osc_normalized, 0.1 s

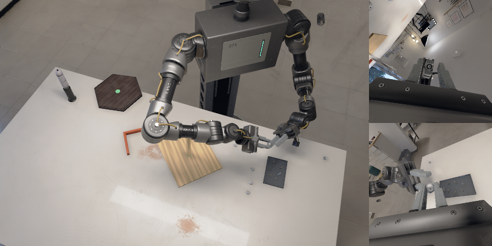R 470 2 189, 19 84 -51, 87 -39 -31, 18. L 471 39 170, 47 -87 13, 46 37 81, 35. Base. Camera 1056 -507 1402, -54 13 -83, 27 96 -3

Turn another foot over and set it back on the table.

[0.010, -0.060, 0.007, -0.101, 0.025, -0.007, 0.72, 0.025, 0.082, -0.017, 0.048, -0.037, 0.015, 0.33, 0.000, 0.000, 0.000]
